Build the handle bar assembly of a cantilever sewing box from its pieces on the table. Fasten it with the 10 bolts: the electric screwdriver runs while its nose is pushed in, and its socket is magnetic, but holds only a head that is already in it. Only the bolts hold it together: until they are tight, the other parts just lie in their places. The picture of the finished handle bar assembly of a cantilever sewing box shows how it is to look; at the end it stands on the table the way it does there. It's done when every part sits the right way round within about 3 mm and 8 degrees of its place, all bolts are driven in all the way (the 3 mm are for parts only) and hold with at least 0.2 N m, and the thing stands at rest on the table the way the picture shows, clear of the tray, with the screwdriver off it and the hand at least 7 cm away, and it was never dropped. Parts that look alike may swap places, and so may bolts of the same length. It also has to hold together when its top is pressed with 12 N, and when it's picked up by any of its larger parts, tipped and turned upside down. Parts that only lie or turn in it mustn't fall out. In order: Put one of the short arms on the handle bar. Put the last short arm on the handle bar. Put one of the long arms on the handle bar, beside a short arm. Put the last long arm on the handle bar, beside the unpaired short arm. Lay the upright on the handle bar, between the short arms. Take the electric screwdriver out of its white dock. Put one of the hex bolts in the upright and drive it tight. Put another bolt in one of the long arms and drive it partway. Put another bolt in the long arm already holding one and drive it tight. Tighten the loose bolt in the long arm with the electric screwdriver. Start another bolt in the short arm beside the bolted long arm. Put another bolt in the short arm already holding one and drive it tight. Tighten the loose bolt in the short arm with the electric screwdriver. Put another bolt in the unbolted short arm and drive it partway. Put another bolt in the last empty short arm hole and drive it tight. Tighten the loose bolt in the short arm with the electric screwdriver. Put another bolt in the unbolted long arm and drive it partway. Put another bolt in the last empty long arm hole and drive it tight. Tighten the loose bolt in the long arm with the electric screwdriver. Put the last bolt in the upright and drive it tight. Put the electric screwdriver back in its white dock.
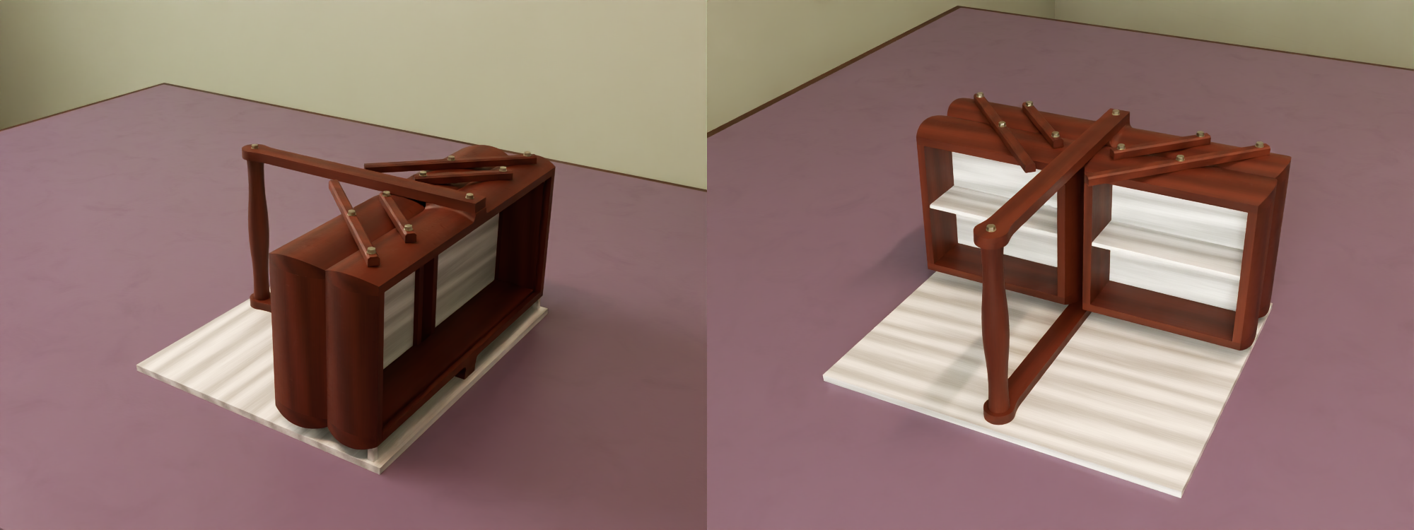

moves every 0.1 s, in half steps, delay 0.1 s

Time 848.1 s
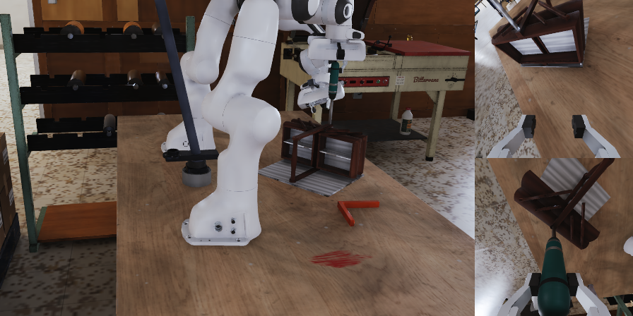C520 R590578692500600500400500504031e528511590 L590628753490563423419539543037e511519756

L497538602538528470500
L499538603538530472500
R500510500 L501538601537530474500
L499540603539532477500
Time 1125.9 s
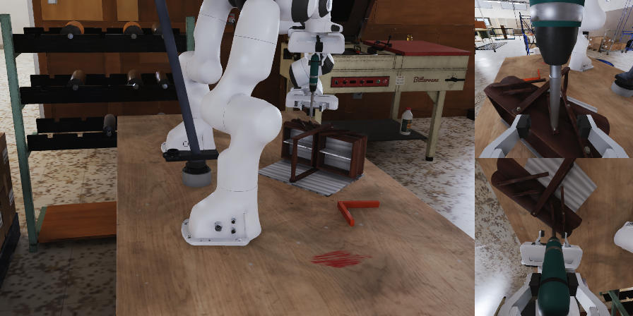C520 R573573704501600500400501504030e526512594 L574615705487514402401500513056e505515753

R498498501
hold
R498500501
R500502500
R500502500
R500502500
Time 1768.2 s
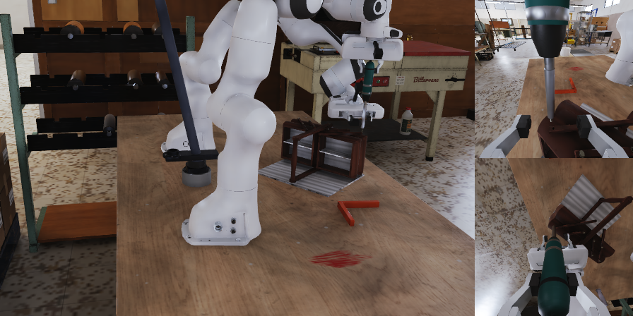C520 R614573668500600500400500504030e530509583 L613614673504514401400500496056e525531754

hold
hold
hold
hold
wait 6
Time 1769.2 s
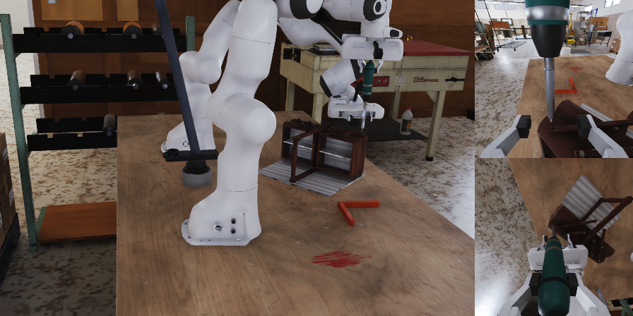C520 R614573668500600500400500504030e530509583 L613614673504514401400500496056e525531754

hold
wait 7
R499498504
R497500505
R496500507
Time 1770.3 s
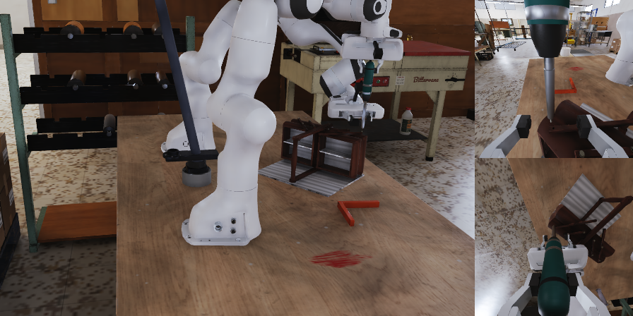C520 R614573668500600500400500504030e530509583 L613614673504514401400500496056e525531754

R496500507
R496500509
R496500507
R499500506
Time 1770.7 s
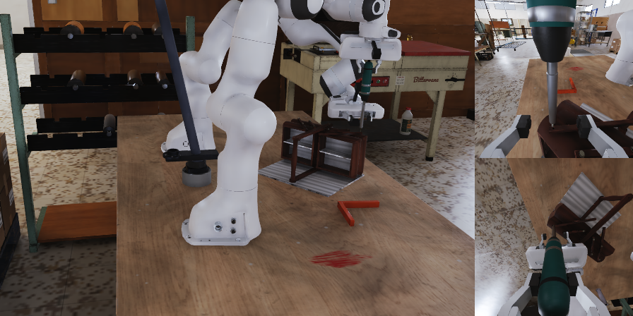C520 R613573670500600500400500504030e531510583 L613614673504514401400500496056e525531754

R500502502
hold
R500502500
R500502500
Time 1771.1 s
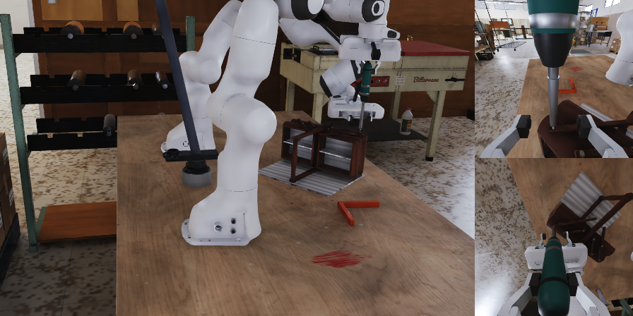C520 R613574671500600500400500504030e531510584 L613614673504514401400500496056e525531754

R500504500
hold
hold
hold
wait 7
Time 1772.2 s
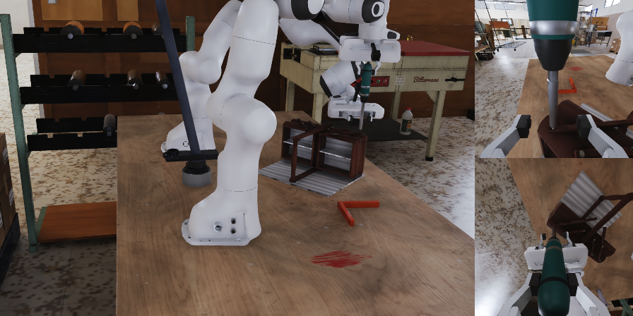C520 R613574671500600500400500504030e531510584 L613614673504514401400500496056e525531754

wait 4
R500500498
R499500496
R499500496
R499500498
R500502498
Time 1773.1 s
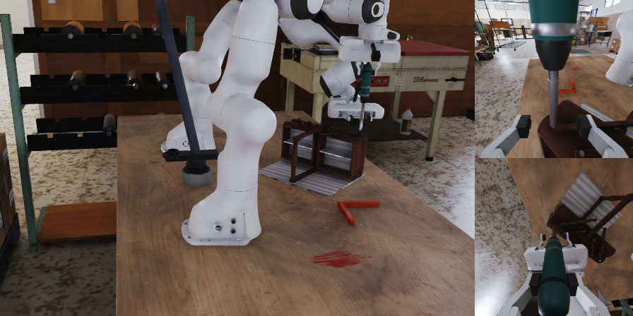C520 R613575670500600500400500504030e530510583 L613614673504514401400500496056e525531754

R500502500
R500502500
R500504500
hold
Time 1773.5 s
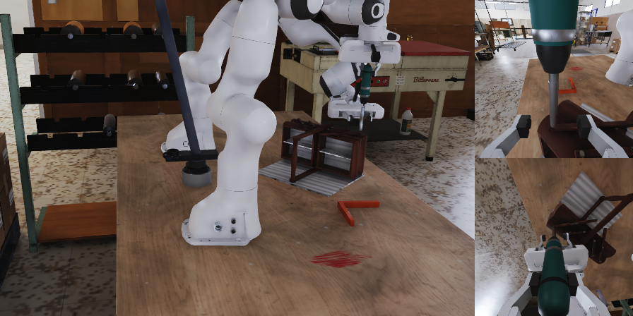C520 R613575670500600500400500504030e531510583 L613614673504514401400500496056e525531754

hold
hold
hold
hold
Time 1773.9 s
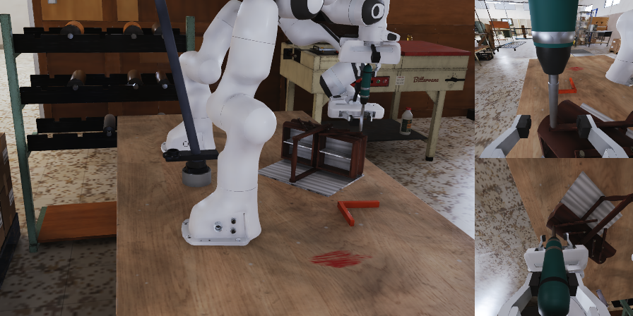C520 R613576670500600500400500504030e531510583 L613614673504514401400500496056e525531754

hold
hold
hold
hold
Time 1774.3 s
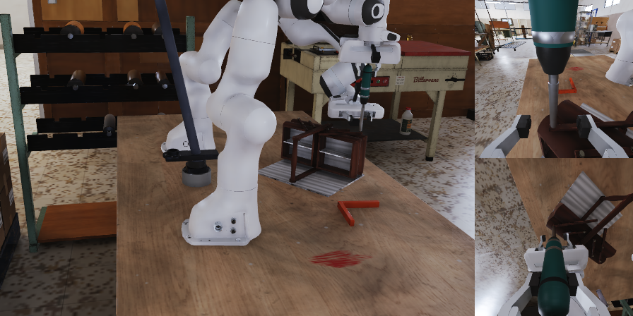C520 R613576670500600500400500504030e531510583 L613614673504514401400500496056e525531754

hold
hold
hold
hold
hold
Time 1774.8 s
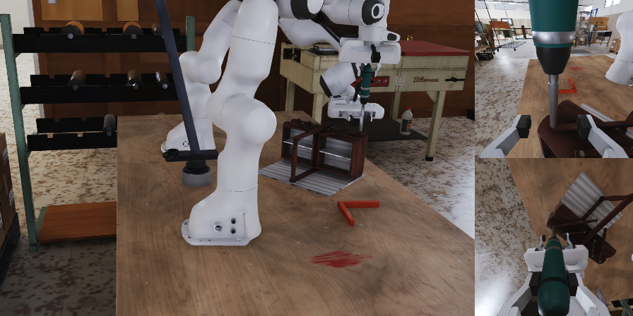C520 R613576670500600500400500504030e531510583 L613614673504514401400500496056e525531754

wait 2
R500502500
R500504500
R500508500
R500510500
R500512500
hold
R500512500
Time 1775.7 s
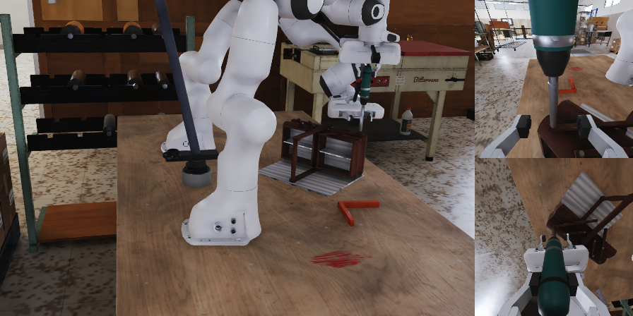C520 R613576670500600500400500504030e531510584 L613614673504514401400500496056e525531754

hold
hold
hold
hold
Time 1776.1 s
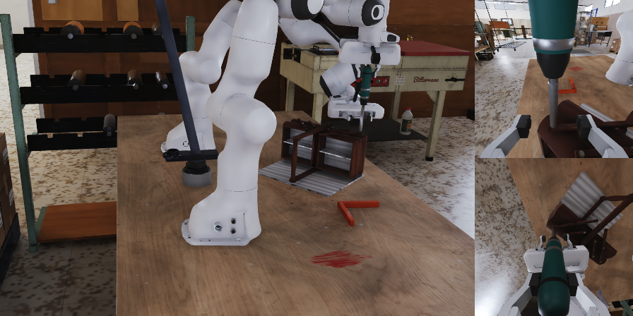C520 R613577670500600500400500504030e531510584 L613614673504514401400500496056e525531754

hold
hold
hold
R498508500
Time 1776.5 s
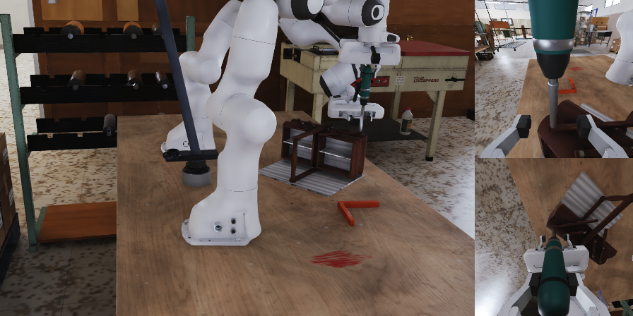C520 R613577670500600500400500504030e531510584 L613614673504514401400500496056e525531754

R498504500
R500500500
R500498500
R500498500
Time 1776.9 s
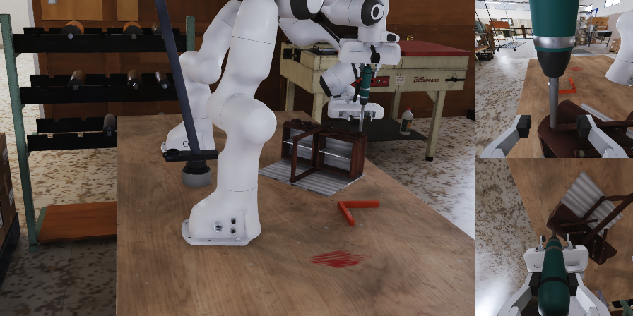C520 R613576670500600500400500504030e531510583 L613614673504514401400500496056e525531754

hold
hold
hold
hold
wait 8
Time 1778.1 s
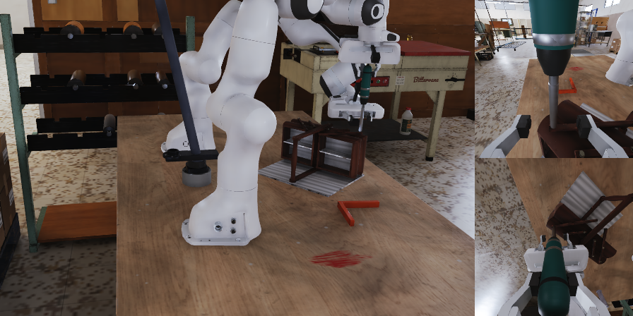C520 R613576670500600500400500504030e531510583 L613614673504514401400500496056e525531754

hold
hold
hold
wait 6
R500496500 L499498504
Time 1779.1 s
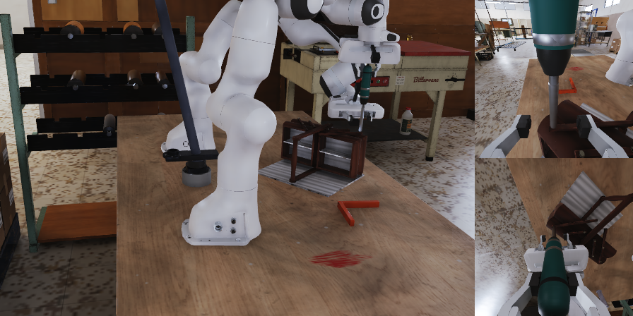C520 R613576670500600500400500504030e531510583 L613614673504514401400500496056e525531754

R500492500 L499496514
R500482500 L498490531
R499470498 L499486553
R499468498 L495488575502500499500
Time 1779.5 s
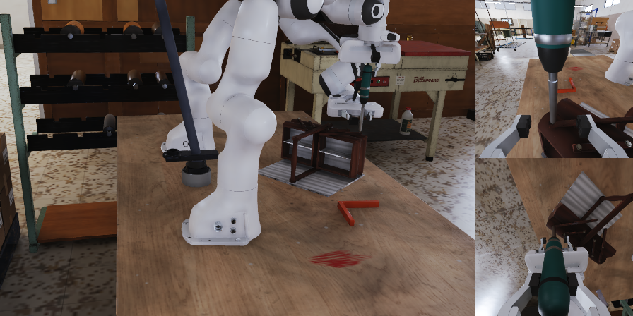C520 R613575670500600500400500504030e531510583 L612614676504514401400500496056e523530755

R500476500 L487502592507500496500
R500486500 L481514600514502493500
L476524603521504491500
L474530605528504488500
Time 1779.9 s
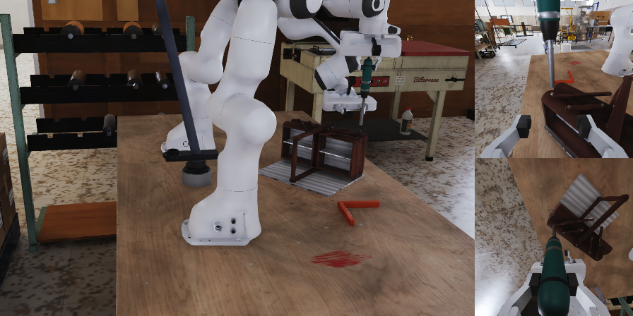C520 R613570670500600500400500504030e530509583 L610613694505519402400503496056e518526759

L472534604531506485500
L472536604533508484500
L474538605535508484500
L471534606536510486500
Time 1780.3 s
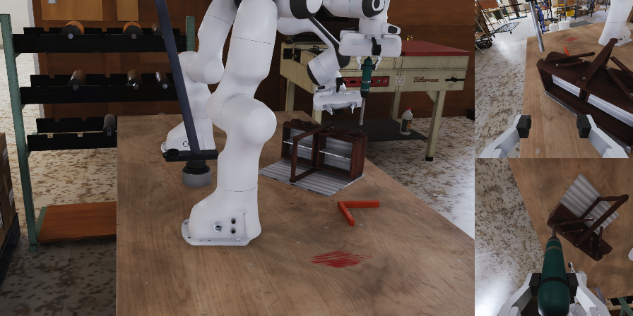C520 R613570670500600500400500504030e530509583 L605619713504535407401512500056e512521761

L471532606536510486500
L471532608534510486460
L471532606534512488460
L471532606536514488460
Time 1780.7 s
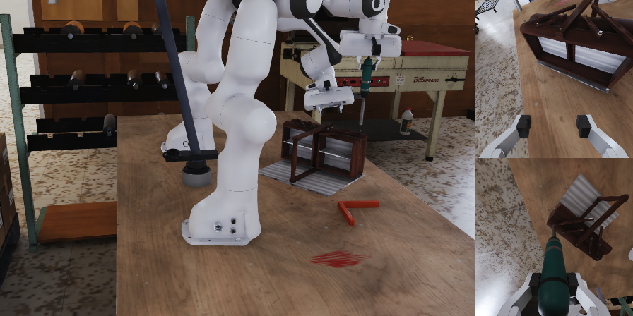C520 R613570670500600500400500504030e530509583 L598627738504559420403523512056e507518761

L470530604536514488467
L469530606535514490500
L471530606535514490500
L472530604535516490500
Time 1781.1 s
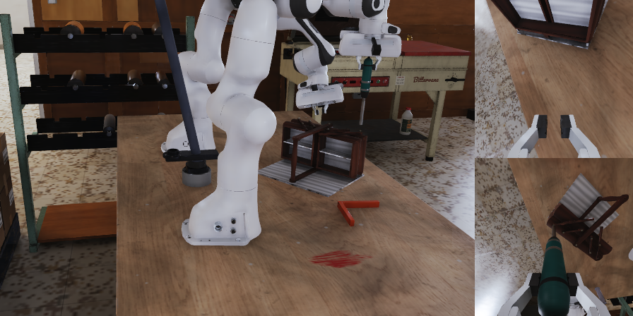C520 R613570670500600500400500504030e530509583 L591634760503577436407526527016e505517762

L472532604535516492500
L473532607534516494500
L475532609536516495500
L476530610536516495500
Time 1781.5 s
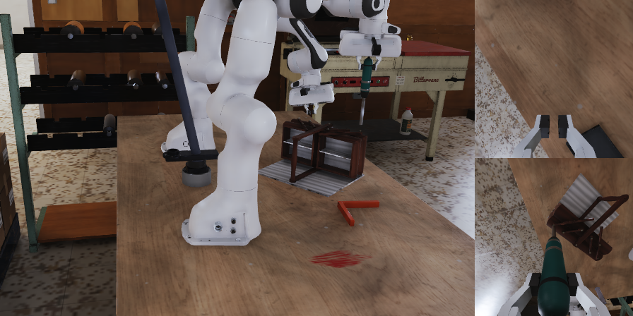C520 R613570670500600500400500504030e530509583 L585640782501590456413523544010e504517764

L475534607534518496500
L473534609534518496500
L473534609536518497500
L473532607533516498500
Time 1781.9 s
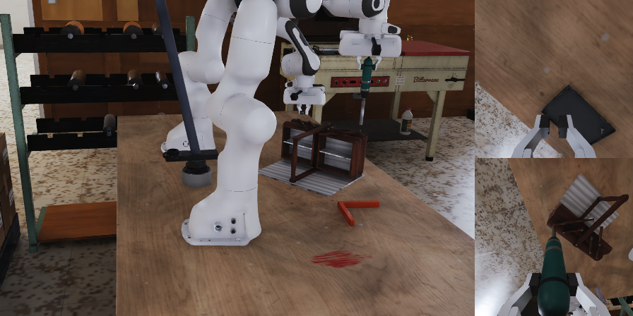C520 R613570670500600500400500504030e530509583 L581646803500597475419515557010e505520768

L476532603527514501500
L476532595518510501500
L480536578513506499500
L487536552
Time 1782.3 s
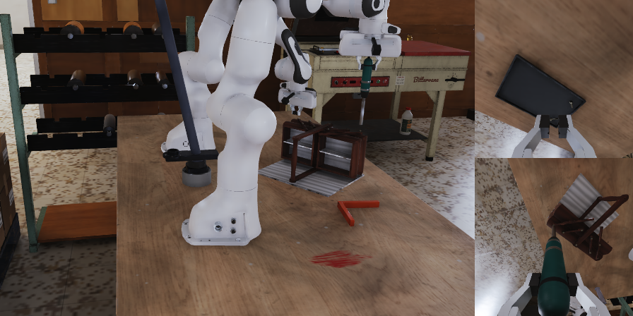C520 R613570670500600500400500504030e530509583 L574653827499600497427502568010e508524773

L494534523
L499524506
L500512498
hold
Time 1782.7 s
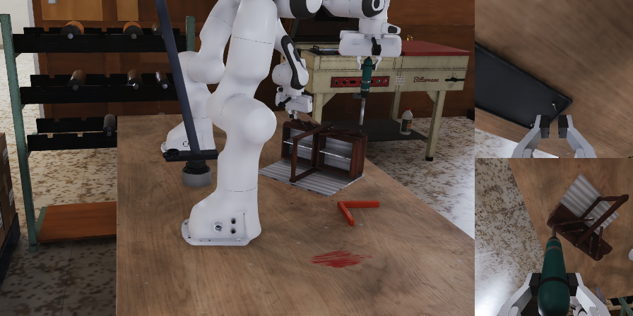C520 R613570670500600500400500504030e530509583 L572659834499600499427500569010e511529777

hold
hold
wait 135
L500500502500498500490
L497502503500492500500
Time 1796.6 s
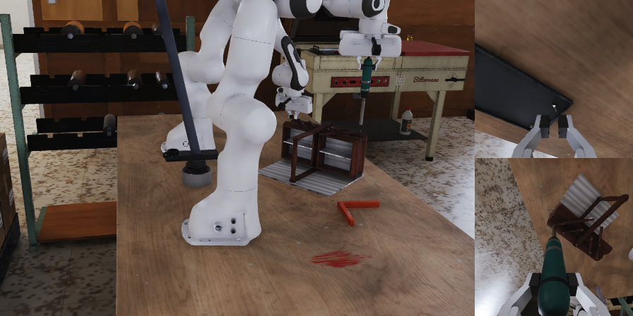C520 R613570670500600500400500504030e530509583 L572660834500600499427500569010e511529777

L492504506500482500500
L485506509500470500500
L483506510500464500500
L488504507500472500500
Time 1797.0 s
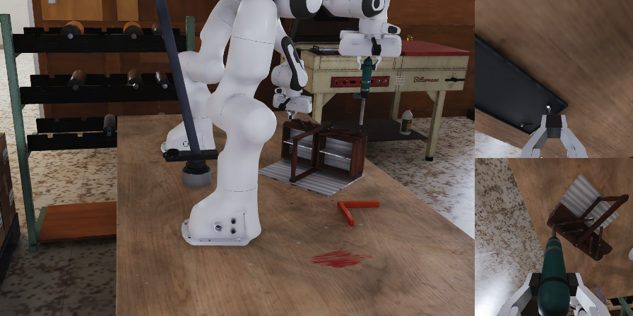C520 R613570670500600500400500504030e530509583 L570661835500600499417500556000e511529777

L493502504500482500500
hold
hold
hold
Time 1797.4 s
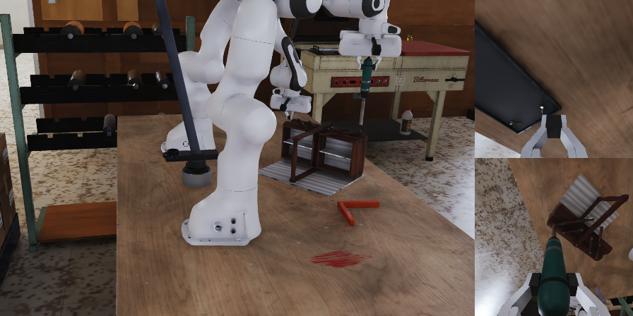C520 R613570670500600500400500504030e530509583 L569662836500600499411500545000e512530777

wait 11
L500504500
L498510500
L498510500
L500506502
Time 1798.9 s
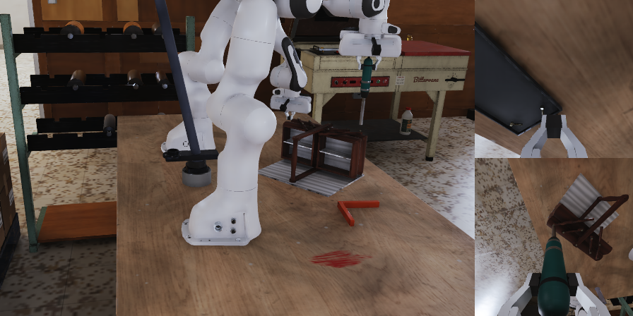C520 R613570670500600500400500504030e530509583 L569662836500600499411500546000e512530777

L501506502
L500508500
L500506498
L500504500
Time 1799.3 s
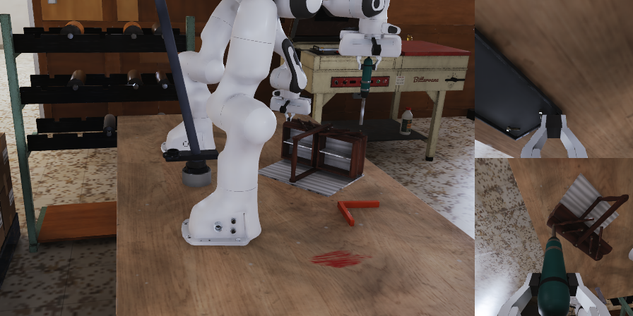C520 R613570670500600500400500504030e530509583 L569664836500600499411500546000e513531778

L498504500
L498504500
hold
L500502500
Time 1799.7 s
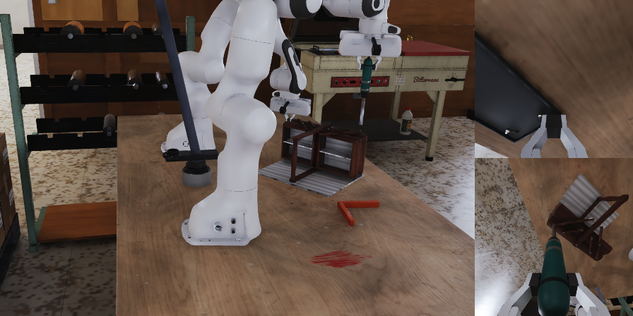C520 R613570670500600500400500504030e530509583 L569665836500600499411500546000e513531778

L500502500
L500504500
hold
hold
